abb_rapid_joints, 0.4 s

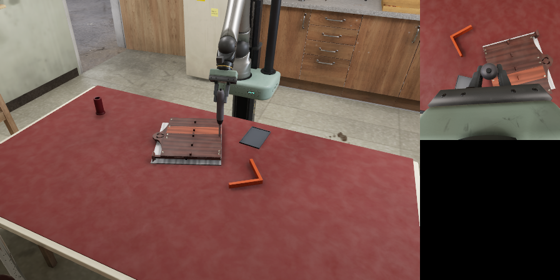R joints -19 15 -9 115 7 14 -5, 594 111 977, 57 11 -81, 19 -98 0, 31. Torso joints 452. Base. Camera 1690 539 1616, -75 -32 -58, -40 92 0
MoveAbsJ [-19.1,15.0,-8.6,114.9,6.6,14.4,-4.8], vmax, fine, tool0;
g_MoveTo 30.8;
Set_torso [452.0];
Set_base [0.0,0.0,0.0];

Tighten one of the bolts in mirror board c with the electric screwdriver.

MoveAbsJ [-19.1,15.5,-8.5,115.1,6.6,13.8,-4.9], vmax, fine, tool0;
g_MoveTo 0.3;
Set_base [0.0,0.2,0.0];
